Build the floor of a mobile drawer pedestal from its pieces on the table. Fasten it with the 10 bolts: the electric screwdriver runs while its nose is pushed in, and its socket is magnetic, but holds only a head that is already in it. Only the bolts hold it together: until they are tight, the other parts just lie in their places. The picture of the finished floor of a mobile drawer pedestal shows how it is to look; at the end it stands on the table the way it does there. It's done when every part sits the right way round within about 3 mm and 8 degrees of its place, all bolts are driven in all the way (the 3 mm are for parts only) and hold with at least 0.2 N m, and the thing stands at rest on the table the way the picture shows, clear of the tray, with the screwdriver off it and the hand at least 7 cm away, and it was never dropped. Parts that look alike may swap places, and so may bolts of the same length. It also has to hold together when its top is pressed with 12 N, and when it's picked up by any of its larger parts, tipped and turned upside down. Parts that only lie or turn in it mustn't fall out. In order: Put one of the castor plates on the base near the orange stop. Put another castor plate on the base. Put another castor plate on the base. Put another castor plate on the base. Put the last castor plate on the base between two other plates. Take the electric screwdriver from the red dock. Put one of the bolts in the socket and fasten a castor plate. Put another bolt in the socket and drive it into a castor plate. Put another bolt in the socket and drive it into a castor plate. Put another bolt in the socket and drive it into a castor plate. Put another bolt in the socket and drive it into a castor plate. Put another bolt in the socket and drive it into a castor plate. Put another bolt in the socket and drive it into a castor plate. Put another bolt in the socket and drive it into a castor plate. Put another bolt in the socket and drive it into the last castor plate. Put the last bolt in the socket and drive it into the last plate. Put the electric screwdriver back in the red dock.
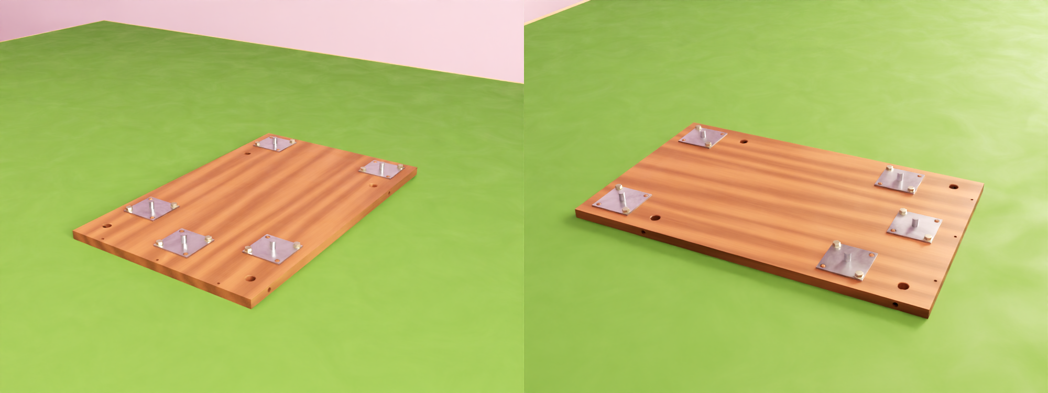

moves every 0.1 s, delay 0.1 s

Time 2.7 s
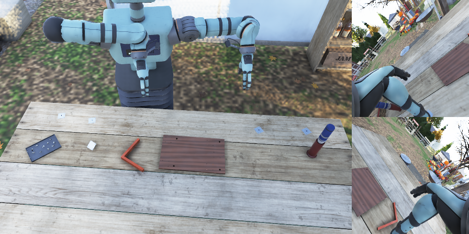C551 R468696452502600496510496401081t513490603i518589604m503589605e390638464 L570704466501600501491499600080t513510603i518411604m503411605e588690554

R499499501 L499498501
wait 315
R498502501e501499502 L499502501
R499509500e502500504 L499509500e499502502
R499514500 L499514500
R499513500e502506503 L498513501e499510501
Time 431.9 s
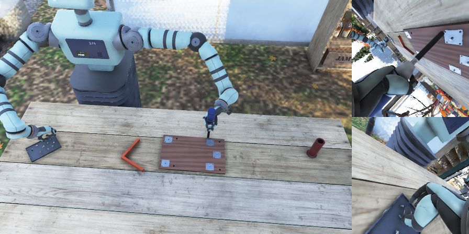C551 R337781443501600504575496566005t515527590i515552592m506537562e286718484 L537748430503515401599483501000t530445586i516470562m505472560e523688516

hold
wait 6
L498498500
L498498498
L498498498
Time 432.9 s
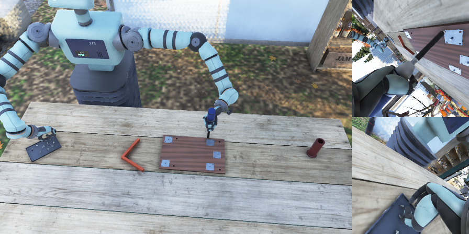C551 R337781443501600504575496566005t515527590i515552592m506537562e286718484 L537748430503515401599483501000t530445586i516470562m505472560e523689516

L497499499m499491486
L498500500
hold
L498499501i502493479
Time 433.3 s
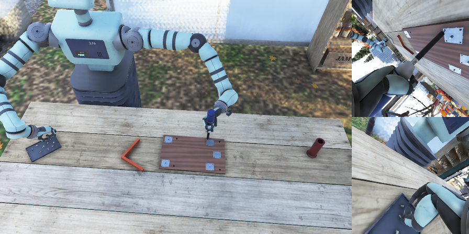C551 R337781443501600504575496566005t515527590i515552592m506537562e286718484 L537749428503515401599483501000t530445586i516470562m504472560e523690516

L498499501m500491486
L499499501
L499500501t498491494
R499499501
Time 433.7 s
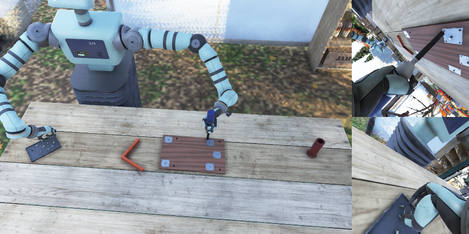C551 R337781443501600504575496566005t515527590i515552592m506537562e286718484 L537749428503515401599483501000t531445586i517471562m504472560e523690515

hold
Lm501491486
L499499502i501493480
L499499502t498491494
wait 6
L499498502
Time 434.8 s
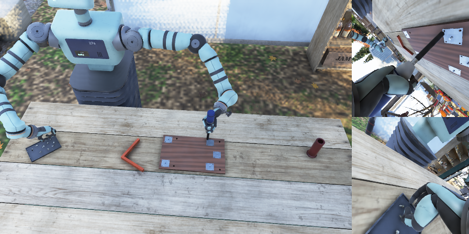C551 R337781443501600504575496566005t515527590i515552592m506537562e286718484 L537749428503516401599483501000t531445586i517471562m505472560e523690515

L499497502m500491486
L499497503
hold
L498496504
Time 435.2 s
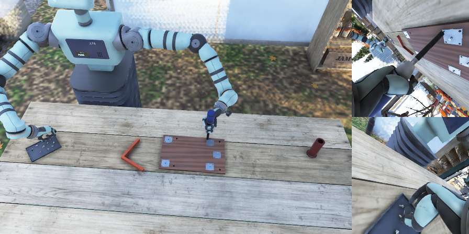C551 R337781443501600504575496566005t515527590i515552592m506537562e286718484 L537750429503516401599483501000t531445586i517471562m505472560e523690516

hold
L498498502
L499498500
L499498500
